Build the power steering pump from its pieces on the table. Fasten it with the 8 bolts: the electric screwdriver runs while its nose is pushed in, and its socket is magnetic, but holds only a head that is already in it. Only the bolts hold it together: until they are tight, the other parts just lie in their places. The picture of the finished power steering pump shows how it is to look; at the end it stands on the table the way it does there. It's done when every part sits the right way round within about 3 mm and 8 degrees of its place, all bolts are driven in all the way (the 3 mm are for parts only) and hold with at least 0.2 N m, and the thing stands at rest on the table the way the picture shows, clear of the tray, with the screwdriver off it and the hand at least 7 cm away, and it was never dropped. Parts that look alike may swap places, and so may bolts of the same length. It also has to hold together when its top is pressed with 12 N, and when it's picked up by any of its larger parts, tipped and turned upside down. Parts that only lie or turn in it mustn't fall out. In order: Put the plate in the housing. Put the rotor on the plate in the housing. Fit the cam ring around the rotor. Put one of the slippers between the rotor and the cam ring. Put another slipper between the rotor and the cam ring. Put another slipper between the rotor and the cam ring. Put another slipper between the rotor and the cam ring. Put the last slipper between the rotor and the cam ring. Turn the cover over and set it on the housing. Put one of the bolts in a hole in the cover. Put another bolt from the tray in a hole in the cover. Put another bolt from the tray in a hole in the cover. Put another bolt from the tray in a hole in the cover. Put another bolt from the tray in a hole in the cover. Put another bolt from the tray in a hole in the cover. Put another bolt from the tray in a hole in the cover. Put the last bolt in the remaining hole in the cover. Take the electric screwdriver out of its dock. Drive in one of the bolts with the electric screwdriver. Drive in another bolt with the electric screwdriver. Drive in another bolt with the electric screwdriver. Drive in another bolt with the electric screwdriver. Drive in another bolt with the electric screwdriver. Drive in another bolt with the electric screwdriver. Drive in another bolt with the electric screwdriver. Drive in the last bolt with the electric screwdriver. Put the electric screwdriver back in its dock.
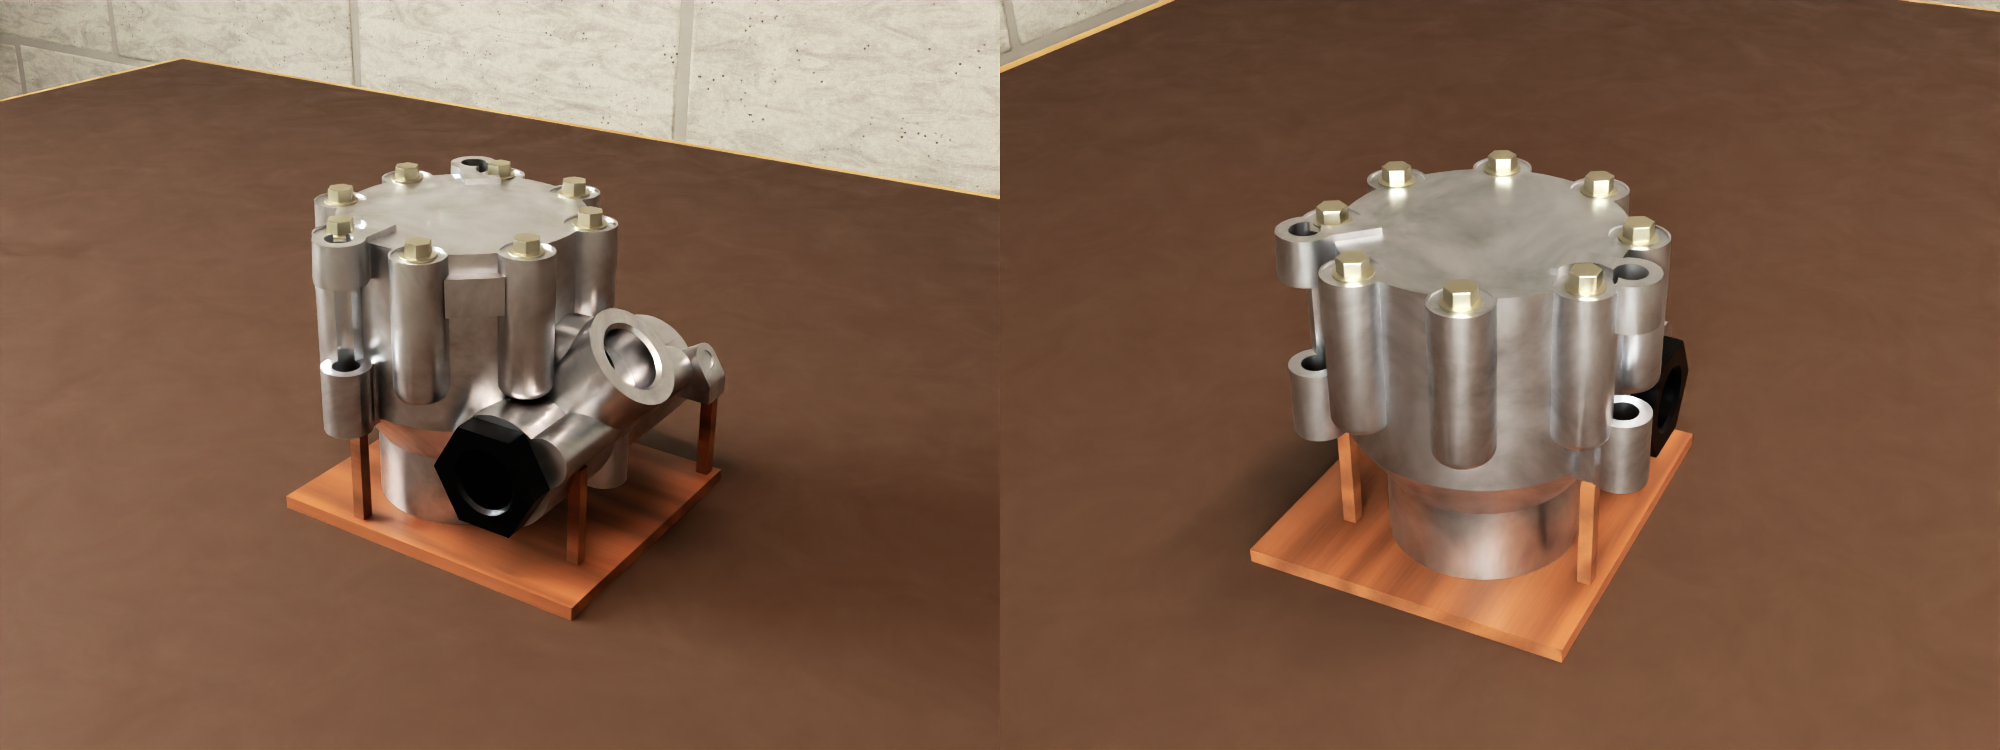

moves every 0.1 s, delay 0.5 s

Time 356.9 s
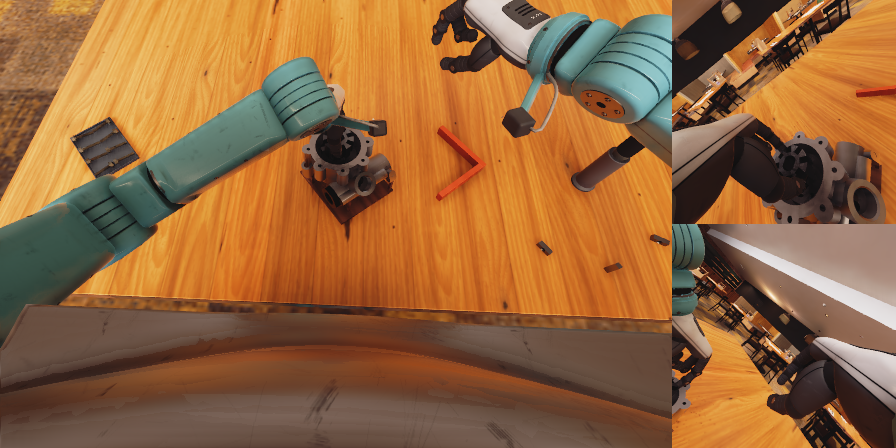C567 R538578350470582549456443569009t515530624i515563625m506544574e618569265 L501617342513599500497500400026t516481624i516424626m506455563e429589289 E503566

L500499499500504500500
L500499499500504500500
L501499499500504500500
L501499500500504500500
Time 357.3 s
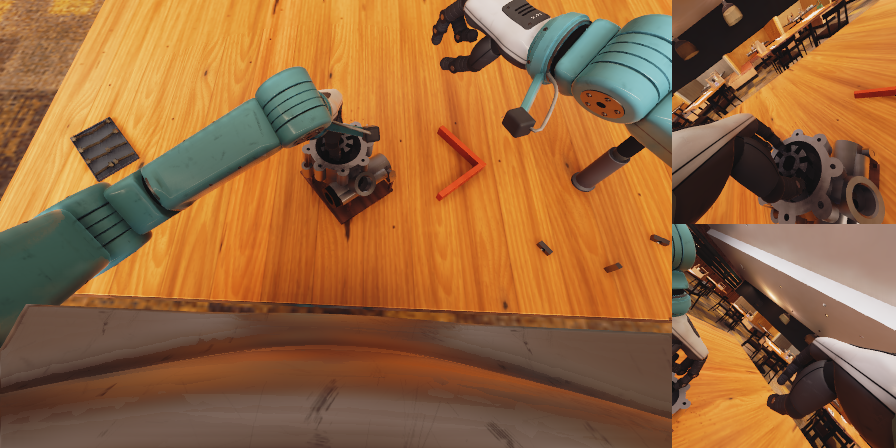C567 R538578350470582549456443569009t515530624i515563625m506544574e618569265 L501618342515599500496501400026t516481624i516424626m506455563e427590288 E503566

L500499500500504500500
L500500500500504500500t502472492i503530491
hold
L500500499500501500500
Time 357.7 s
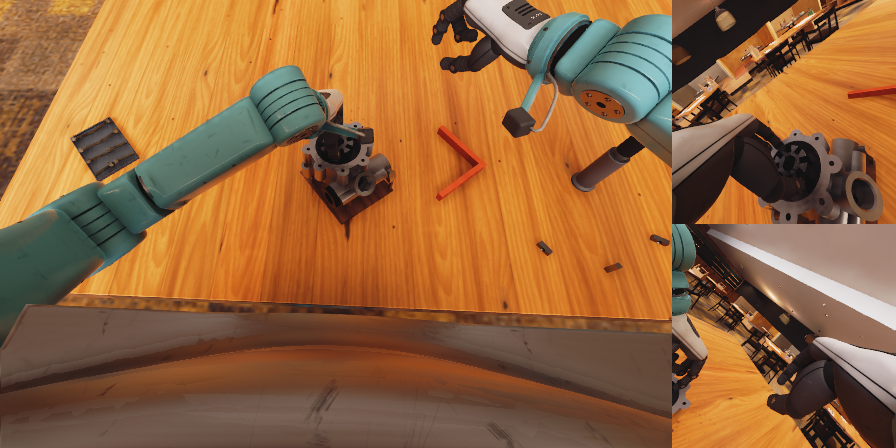C567 R538578350470582549456443569009t515530624i515563625m506544574e618569265 L501618342516599499490501401026t516481624i516424626m506455563e426589288 E503566

Lt501471492
hold
hold
L500499500
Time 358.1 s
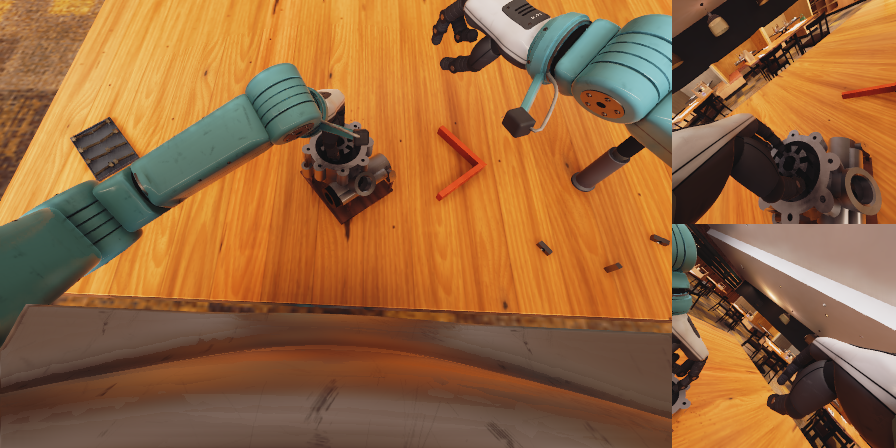C567 R538578350470582549456443569009t515530624i515563625m506544574e618569265 L501618342516599498484501401026t516481624i516424626m506455563e425589288 E503566

hold
hold
hold
hold
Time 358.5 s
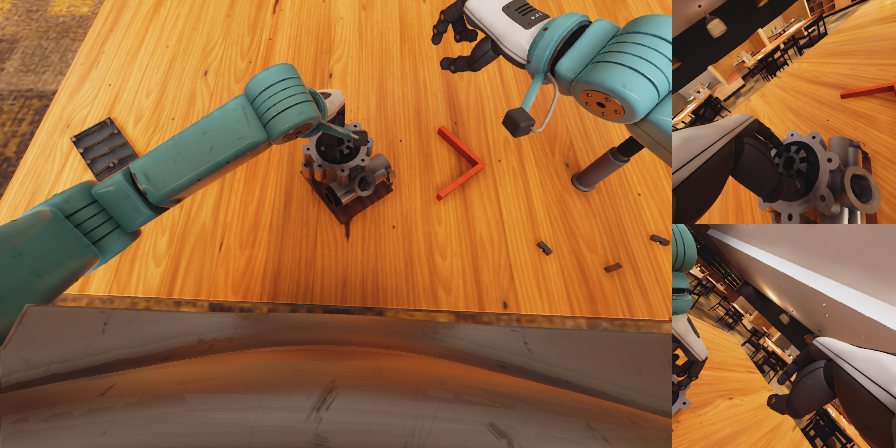C567 R538578350470582549456443569009t515530624i515563625m506544574e618569265 L501618342516599498483501401026t516481624i515424625m506455563e425589288 E503566

hold
hold
hold
hold
hold
hold
hold
hold
hold
hold
hold
hold
hold
hold
hold
hold
hold
hold
hold
hold
hold
hold
hold
Lt501472492
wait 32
Lt501471492
hold
hold
hold
hold
hold
hold
hold
